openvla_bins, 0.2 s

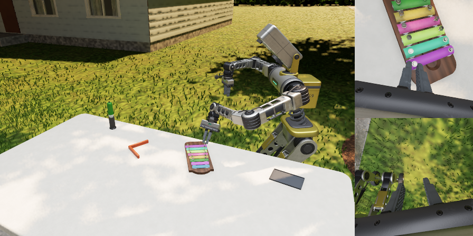R 371 -182 1951, 1 90 43, -25 -41 88, 40. L 167 140 1543, -30 95 0, -88 -28 39, 11. Base. Camera 835, -2 -90 -43

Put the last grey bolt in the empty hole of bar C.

128 128 128 128 128 128 93 127 129 129 128 128 128 20 128 128 128
